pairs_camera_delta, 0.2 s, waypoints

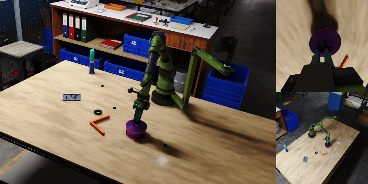R -3 143 1536, -22 86 47, -47 33 -82, 18. Camera 948, 10 -87 -47

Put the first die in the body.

position x=+1 y=-2 z=+4 rotation rx=-6.8 ry=-2.0 rz=+2.1 grip=-3
